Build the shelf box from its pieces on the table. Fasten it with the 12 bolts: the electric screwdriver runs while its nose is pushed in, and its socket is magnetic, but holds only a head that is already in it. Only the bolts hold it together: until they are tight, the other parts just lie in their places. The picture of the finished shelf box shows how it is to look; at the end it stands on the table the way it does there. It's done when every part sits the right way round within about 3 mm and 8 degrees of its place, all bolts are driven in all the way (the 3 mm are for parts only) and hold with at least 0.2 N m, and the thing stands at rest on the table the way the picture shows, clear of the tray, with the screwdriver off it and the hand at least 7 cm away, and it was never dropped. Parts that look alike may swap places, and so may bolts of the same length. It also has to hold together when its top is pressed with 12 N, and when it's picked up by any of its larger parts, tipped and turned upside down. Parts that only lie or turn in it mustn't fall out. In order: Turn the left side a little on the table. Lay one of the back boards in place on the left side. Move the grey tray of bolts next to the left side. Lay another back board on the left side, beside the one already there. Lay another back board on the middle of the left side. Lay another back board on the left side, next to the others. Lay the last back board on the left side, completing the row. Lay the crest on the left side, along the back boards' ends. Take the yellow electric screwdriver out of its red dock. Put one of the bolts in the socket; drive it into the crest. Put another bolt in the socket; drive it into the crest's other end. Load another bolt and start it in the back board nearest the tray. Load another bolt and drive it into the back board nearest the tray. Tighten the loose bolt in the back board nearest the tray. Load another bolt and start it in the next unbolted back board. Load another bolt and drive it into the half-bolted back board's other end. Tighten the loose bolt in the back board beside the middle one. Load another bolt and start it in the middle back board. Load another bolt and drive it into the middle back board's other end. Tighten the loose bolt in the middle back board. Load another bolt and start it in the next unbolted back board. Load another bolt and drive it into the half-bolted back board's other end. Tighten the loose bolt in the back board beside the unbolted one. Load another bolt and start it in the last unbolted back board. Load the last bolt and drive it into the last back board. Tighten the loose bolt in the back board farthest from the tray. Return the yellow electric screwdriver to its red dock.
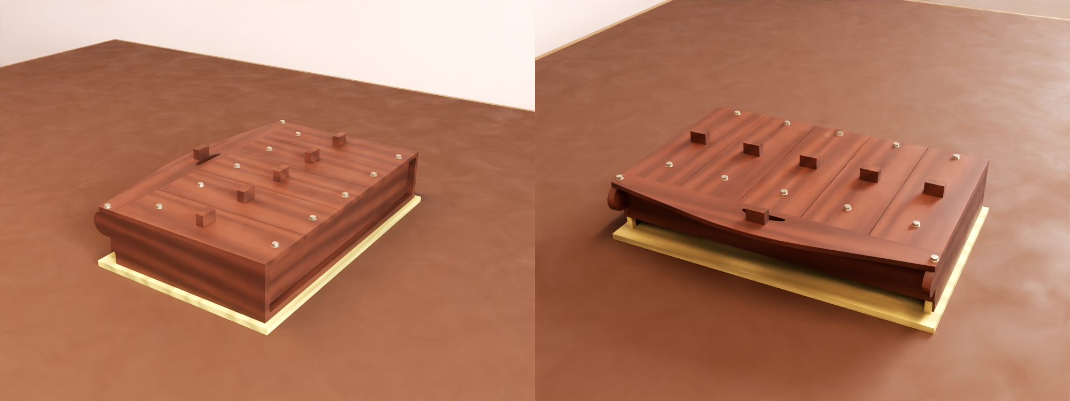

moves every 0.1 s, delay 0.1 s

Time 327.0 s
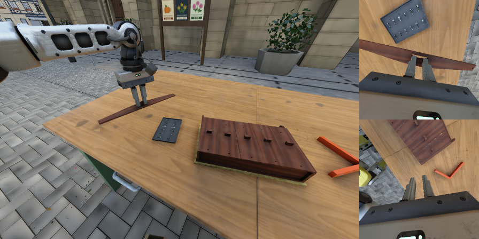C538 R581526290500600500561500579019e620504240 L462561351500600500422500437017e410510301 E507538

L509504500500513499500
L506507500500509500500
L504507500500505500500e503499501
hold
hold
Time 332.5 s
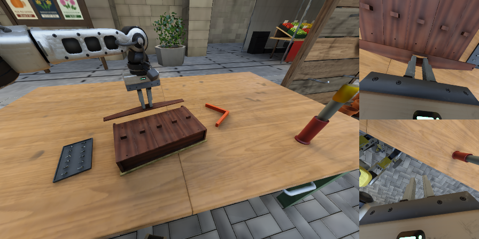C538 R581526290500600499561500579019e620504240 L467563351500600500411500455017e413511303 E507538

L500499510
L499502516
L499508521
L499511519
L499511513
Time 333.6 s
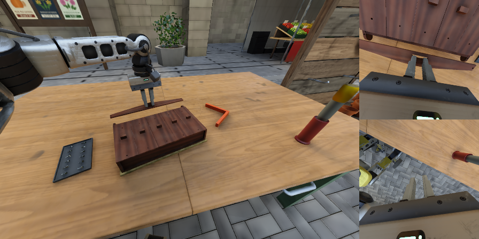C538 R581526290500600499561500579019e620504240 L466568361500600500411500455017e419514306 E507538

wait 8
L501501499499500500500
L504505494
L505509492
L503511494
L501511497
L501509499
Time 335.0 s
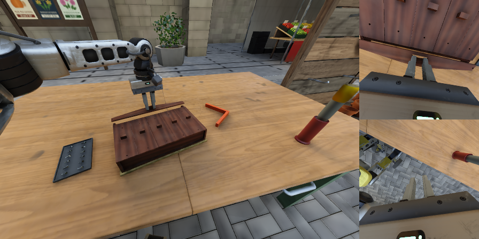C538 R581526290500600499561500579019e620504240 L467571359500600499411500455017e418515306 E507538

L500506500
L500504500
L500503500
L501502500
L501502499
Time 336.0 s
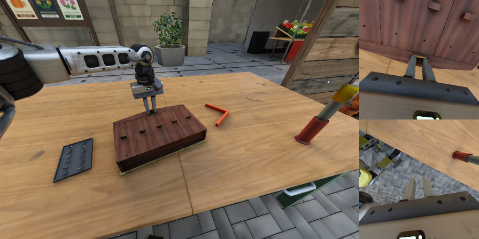C538 R581526290500600499561500579019e620504240 L468574358500600499410500455017e417517306 E507538

hold
L500502501
hold
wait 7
L500502501500500500515
L500502501500500500512
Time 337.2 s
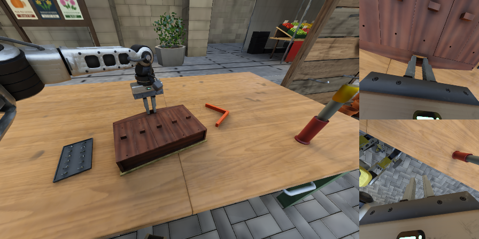C538 R581526290500600500561500579019e620504240 L468575358501600498410500455017e418517307 E507538

hold
hold
hold
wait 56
R500498500 L500499500
R500494500e500493500 L500494500e500491500
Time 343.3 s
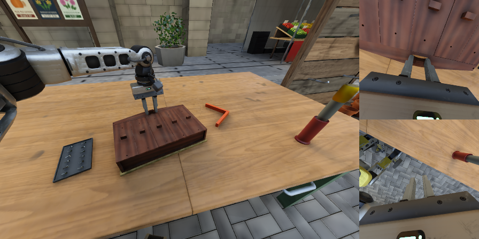C538 R581526290500600499561500579019e620504240 L468575358501600498410500455029e418517307 E507538

R500487500e500486500 L500487500
R500481500e500480500 L501480500e500479500
R500476500e500476500 L500476499e500475500
R500471500e500471500 L500471500e500471500
R500468500e501468500 L500469500e500468500
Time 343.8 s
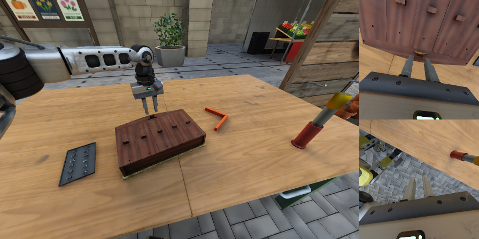C538 R581526290500600499561500579019e620504240 L468574358501600498410500456029e418516306 E507538

R499467500e502465500 L500467500e499466501
R500467500e503465501 L500466500e498466502
R500468500e505465502 L500468500e498467503
R500472500e507467502 L500472500e497469504
R500476500e508471502 L500476500e496473504
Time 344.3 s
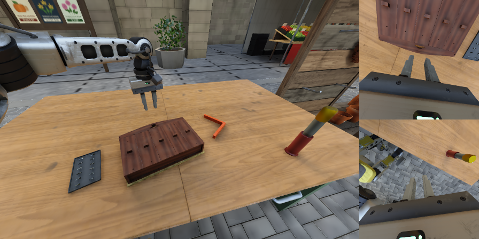C538 R581520290500600499561500579019e618499239 L468569358501600499410500455029e419511305 E507538

R500481500e509475503 L500481500e496478505
R500487500e509482503 L500487500e496485505
Re508489502 Le496492505
hold
hold
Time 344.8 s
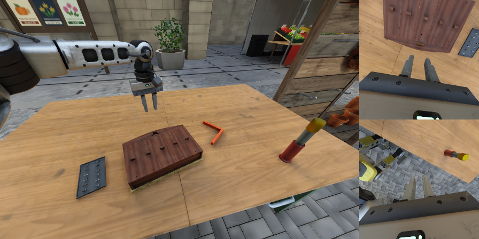C538 R581524290500600499561500579019e619502239 L468573358501600498410500456029e418514306 E507538

hold
R500498500
hold
hold
E496501
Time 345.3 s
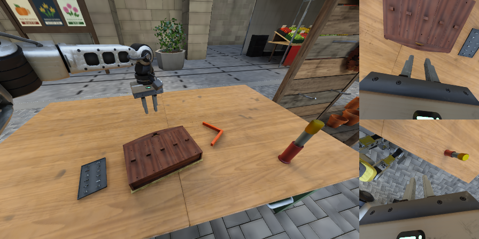C538 R581525290500600499561500579019e619502239 L468574358501600498410500455029e418515306 E507538

L500499500 E477509
E450520
E428529
E426529
E445521
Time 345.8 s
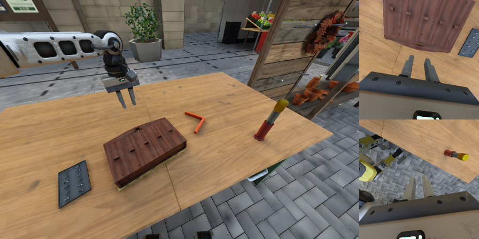C543 R567523307500600500544500590019e615501265 L441572350501600499422500438029e404513289 E495543

hold
hold
hold
hold
hold
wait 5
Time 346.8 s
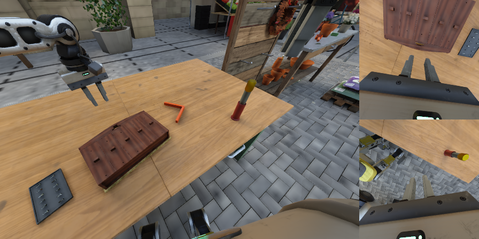C546 R554522317500600500530500595019e608500283 L425571341501600499432500427029e396512275 E487546

hold
R500501501 L500500500500499500500
R503504507500499500500 L498499495500497501500
R507508514500498500500 L496497488500494501500
R511513524500497500500 L495496483500490500500
R513516533500496500539 L494496481500486500500
R516518539500495500500 L494495480500484500500
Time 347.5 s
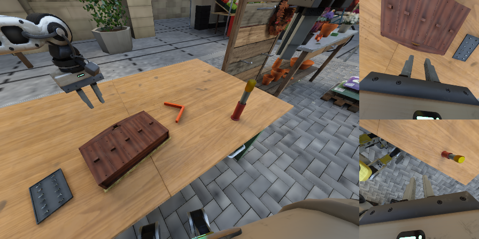C546 R558526325500600499527501596019e608502284 L423569335501600499441500419029e393511271 E487546

R518519540501494500500 L495494479500483500500
R518521540501494500500e495504509 L495494478499482500500
R518522540501495500500 L495493478499482500500
R517522541501495500500 L494494479500483500500
R517522541500494500500 L494494479500483500500
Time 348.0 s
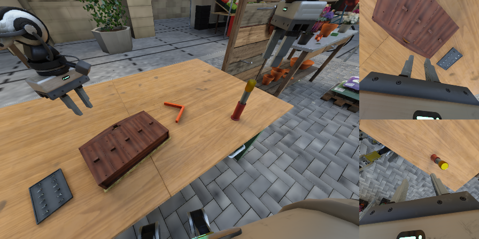C546 R568537346500600499517501599058e606505289 L420566323500600499470500405029e385509262 E487546

R516524539501494499500 L494494478500483500500
R515526537501494499500 L494494478499483500500
R513529532501495500500 L493494479499483500500e492495481
R511531527501495500500 L494494479500482500500
R507527518501496500500 L495493478500482500500
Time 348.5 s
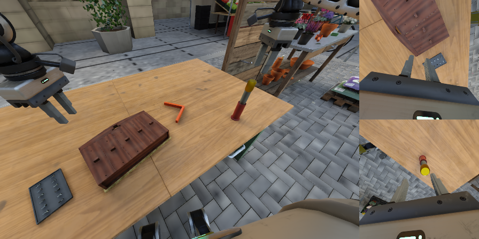C546 R576551366500600499506501600058e599508299 L416563312500600500502500400029e380507251 E487546

R502519509 L495494477499483500500
R500510503 L494494478499483500500
R500504501 L493495479500483500500
L493495479500483501500
L494495479500483501500
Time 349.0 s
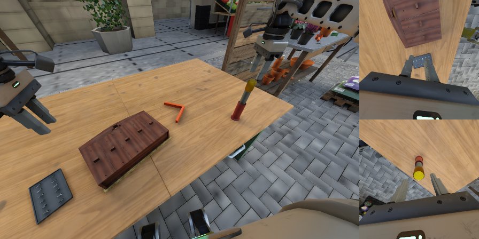C546 R577559369500600500504500600058e597512301 L413560300500600500535500406029e375508240 E487546

L494494478500483500500
L493494478500483500500
L493495479499484500500
L494496482499485500500
L495497484500489500500
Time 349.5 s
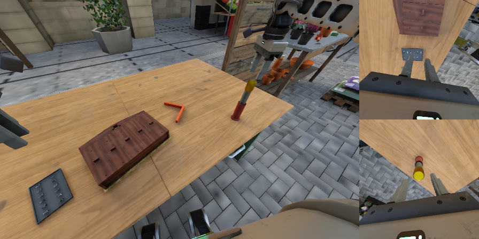C546 R577559369500600500504500600058e597512301 L409557288500600500562500422029e372512229 E487546

L496497487500494500500
L498498492
hold
hold
hold
hold
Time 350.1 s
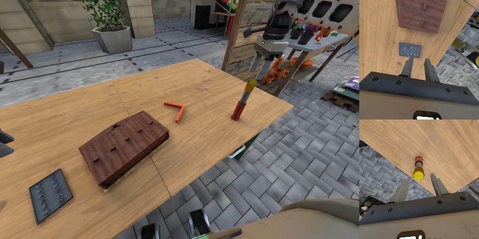C546 R577559369500600500504500600058e597512301 L408556284499600500569500427029e370514224 E487546

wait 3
R500502500
R500509500
R500516500
R500520499e503504499
R500522499
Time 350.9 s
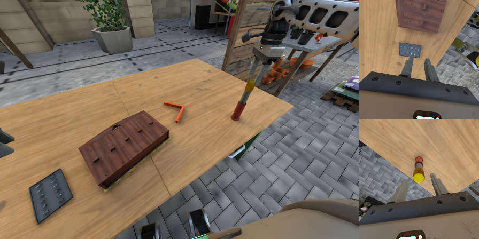C546 R577563369500600500504500600058e598513301 L408556284500600500568500427029e370514224 E487546

R500523500
R500525500
R500525501
R500524501
R500520500
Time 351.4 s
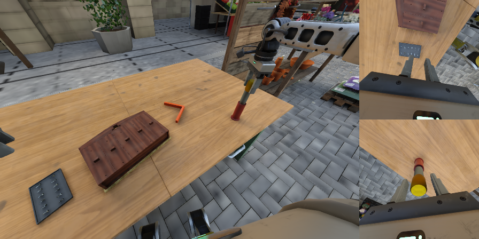C546 R577577369500600500504500600058e599517301 L408556284500600500568500427029e370514224 E487546

R500514500
R500506500
hold
hold
R500500500500500500460
R500500500500500500460
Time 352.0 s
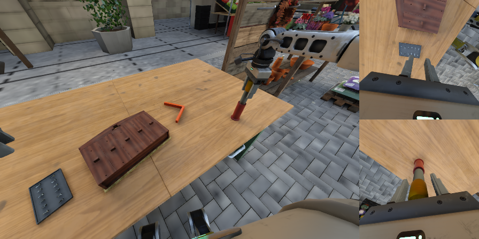C546 R577581369500600500504500600058e599520302 L408556284500600500569500427029e371514224 E487546

R500500500500500500460
R500500500500500500490
R500500501500500500490
R500500501500500500490
hold
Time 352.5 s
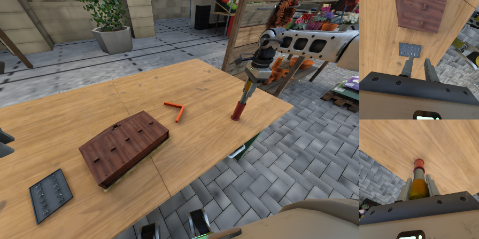C546 R577581369500600499504501600034e599520302 L408556284500600500569500427029e371514224 E487546

hold
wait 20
R499493500
R499483500
R500473500
R501469500
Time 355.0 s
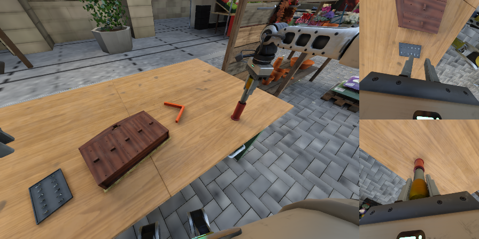C546 R577577369500600499504501600034e599519301 L408556284499600500569500427029e370514224 E487546

R501469499
R500469498
R499469499e496486499
R498469501
R498469501
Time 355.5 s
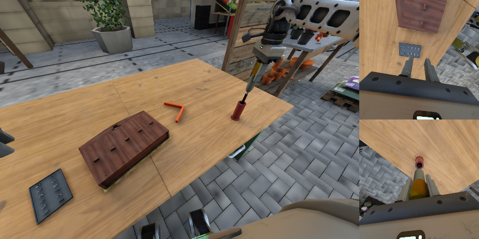C546 R577560369500600499504501600034e598513301 L408556284499600500569500427029e370514224 E487546

R497469500500499500500
R487470495500498503500
R472472489499497506500
R461478484498497508500
R455483483498497508500
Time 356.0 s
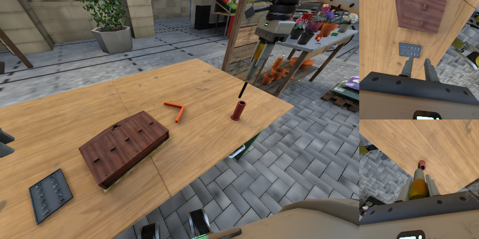C546 R569545366494600498501502600034e595507301 L408556284499600500568500427029e370514224 E487546

R454488481498496509500e498495499
R453491480499496509500
R452494480499496509500
R452496480498496509500
R452499480498497510500
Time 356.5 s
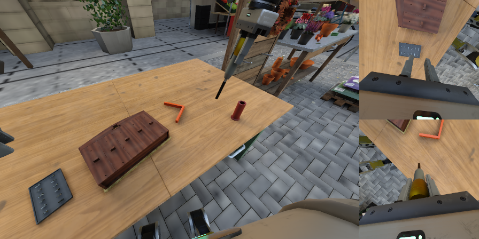C546 R543540356479598495493504600034e594505301 L408556284499600500568500427029e370514224 E487546

R454501479499497510500e498500502
R454502479499496510500
R453503480499496509500
R452505481499497509500
R452505481499497510500e490502507
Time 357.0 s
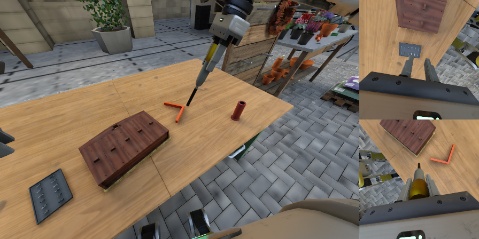C546 R518541345463592491486504599034e591506303 L408556284499600500568500427029e370514224 E487546

R453507480500496510500
R454510480500496510500
R458515482500497510500
R464519485500498509500
R475519490500498506500e494508506
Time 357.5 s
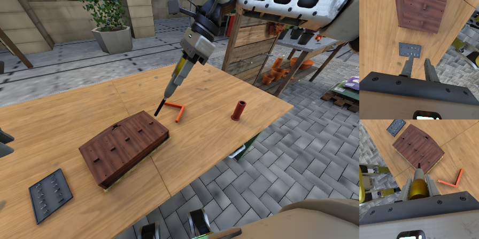C546 R493548335448585488479501598034e586508308 L408556284500600500568500427029e371514224 E487546

R487517495500499503500
R496511498500500502500 L500500500
hold
hold
hold
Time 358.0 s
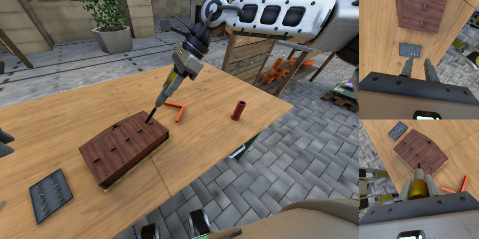C546 R488554332444582487478500597034e584512310 L408556284500600500569500427029e371514224 E487546

hold
B499500501
R498499500500499500500 L499500498500499500500 B491500507
R493499499500498500500 L496500493500498500500 B477500519
R486498496500496500500 L492499486500496500500 B462499531
R481497494501496500500 L490498483501495500500 B450498539
R483499495500496501500 L490499485501496500500 B443498544
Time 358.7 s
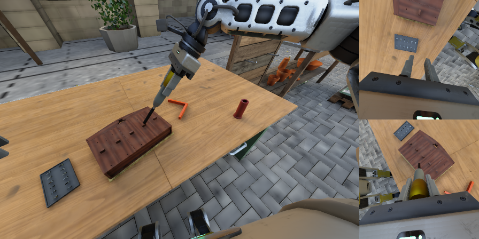C546 R485554332445582485474501597034e581512311 L406556281500600499571500429029e370516221 E487546

R488499497500497501500 L493500488500497500500 B442498546
R493499498 L496500493 B445498544
R499499500 L500500499 B453498538
R507500502500501500500 L504500505500501501500 B464498530
R513500505500503500500 L507500512499503501500 B478499518
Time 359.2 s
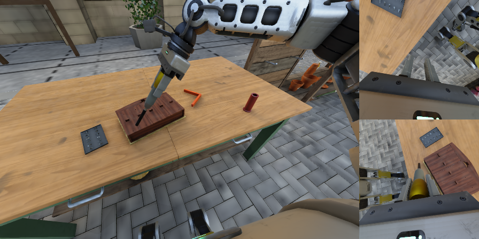C546 R479554331446582483470500595034e576512314 L403556276500600500574500433029e370521216 E487546

R517500505500504500500 L509500516499504500500 B494500509
R514500504499503501500 L508501514500503500500e502487511 B512500514
R502500502499500501500 L501501503500501500500 B529501530
R487501500499497500500 L493501491500497499500 B541502547
R478500498500495499500e479496507 L488501483500495499500 B547502556
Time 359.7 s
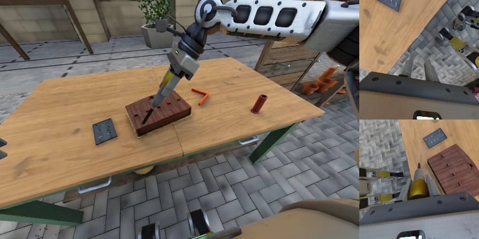C546 R485554332444582485474500597034e580512312 L406556281499600500571501430029e369516221 E487546

R481499497500495500500 L491500484500495500500 B547502557
R492498498 B540502548
R504499500500501500500 L502500503499501500500 B527501533
R516499501501504500500 L507500513500504500500 B512501513
R527498502501507501500 L513499519500507500500 B511500494
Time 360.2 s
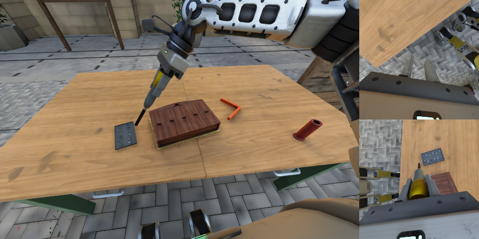C546 R479554331446582482469501595034e575511313 L404556276500600500575500433029e370520215 E487546

R532498503500508501500 L517498523500508500500 B523500478
R529500506499507500500 L517500526500507500500 B538499468
R522502506499506500500 L512502523500506500500 B545499464
R513499501 L507501512500504500500 B541499467
R503498498 L502499501500501500500 B529499477
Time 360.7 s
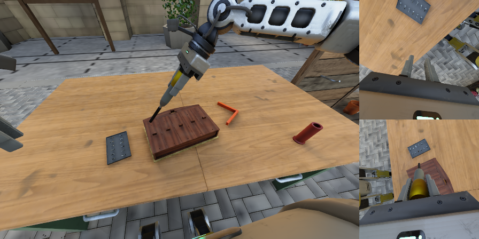C546 R493554333444582490482500598034e589513307 L411556287500600499566500425029e372511228 E487546

R493498497500498500500 L496499492501498500500
R485498497500496500500e486495507 L491499486501496500500
R484498496501496500500 L491499484501496500500
R490499499501498500500 L494500491500497500500
R497501501
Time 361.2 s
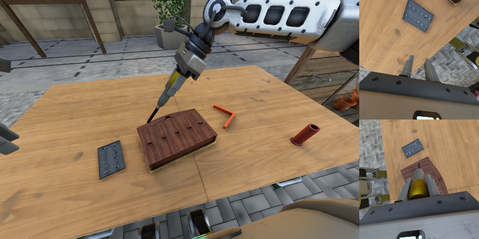C546 R489554333444582488478500598034e585512310 L409556285500600500568500427029e371514225 E487546

hold
R500498499 L500500499
L500500499
R500499500
hold
hold
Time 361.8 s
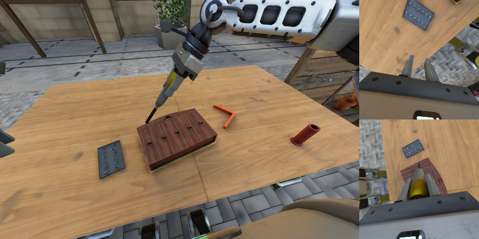C546 R488554333444582487478500597034e584512310 L408556284500600499569500427029e371514224 E487546

E507503
E529510
E559521
E582529
E585530
E567523
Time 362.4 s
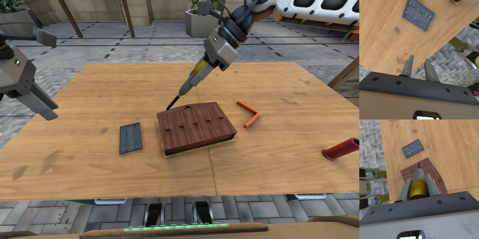C551 R513553333443582501502500600034e601510287 L424554305499600500549500413029e373512257 E501551

hold
hold
hold
hold
hold
hold
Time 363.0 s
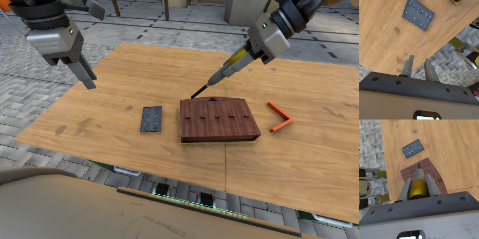C555 R532551329444582512521500598034e609509268 L439553318499600500532500405029e380511280 E511555

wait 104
L502504501
L505513503500501500500
L510524505500502500500
L515535506500503500500
L518543507500504500480
L518546509500504500500
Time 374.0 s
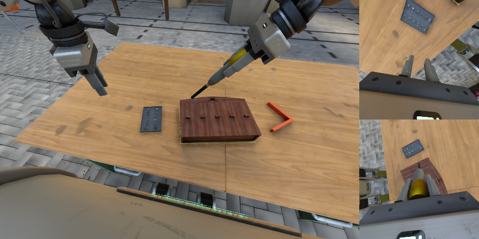C555 R532551329444582512521500598034e609509268 L443563320499600499530500405029e382512284 E511555

L517546509501504499500e514503520
L517546508501505499500
L516547507501505499500
L515549506500504500500
L513548505500504500500
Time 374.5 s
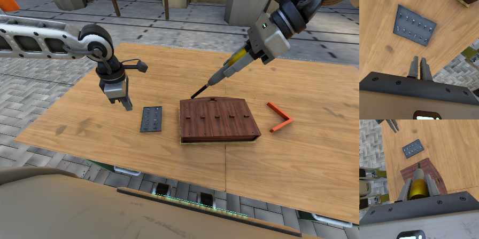C555 R532551329444582512521500598034e609509268 L452589325500600500521500402007e390515295 E511555

L511546504501504499500e517513518
L508540502501503499500
L505529502501502500500
L503517501e504512504
L501507500
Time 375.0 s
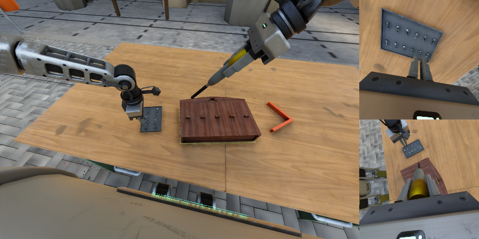C555 R532552329444582512521500598034e609509268 L458611326499600500515500401007e398522304 E511555

hold
hold
hold
hold
hold
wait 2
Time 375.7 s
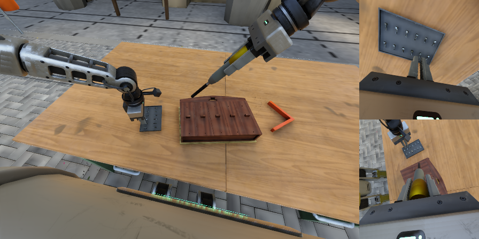C555 R532550329444582512521500598034e609508268 L458612326499600500515500401007e398523305 E511555

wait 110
L500500500500500500493
hold
L500501500
L500502500
L500502500500500500509
L500502500
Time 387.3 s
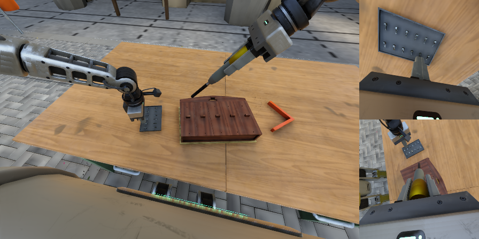C555 R532550329444582512521500598034e609508268 L458612326499600500515500401000e398523305 E511555

L499503500
L498505499500502500500
L498507499500504499500
L498508500
L499508500500501500500e499507500
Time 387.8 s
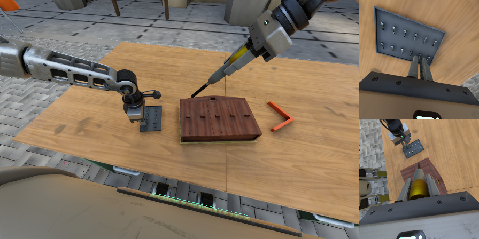C555 R532550329444582512521500598034e609508268 L457614326500600500512500401008e398524305 E511555

hold
L500501500e498506498
Re500502500
Le498503499
hold
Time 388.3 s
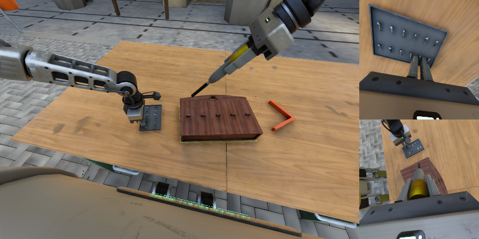C555 R532549329444582512521500598034e609508268 L457615326500600500511500401008e398526304 E511555

L499501499500500500503
L500500500500500500503
L500500500500500500496
hold
hold
